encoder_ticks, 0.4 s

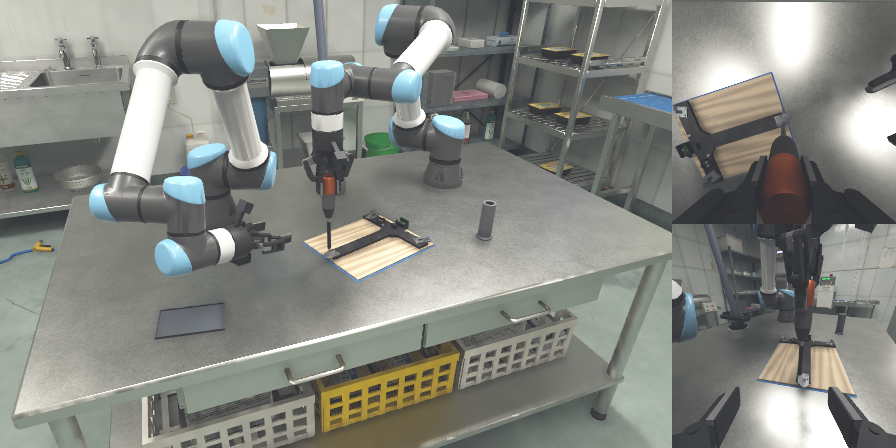R joints -26 27 104 55 56 8, 465 -318 138, -49 85 -21, 87 50 0, 85. L joints 47 26 78 104 91 47, 419 -160 219, 2 0 -100, 0 -100 0, 35. Camera 1451 -522 700, -82 31 -48, 35 94 0
1757,2357,3228,2679,2689,2139,85,2584,2338,2931,3232,3078,2586,35

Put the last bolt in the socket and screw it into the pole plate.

1757,2357,3228,2679,2689,2139,85,2584,2339,2934,3237,3078,2586,0
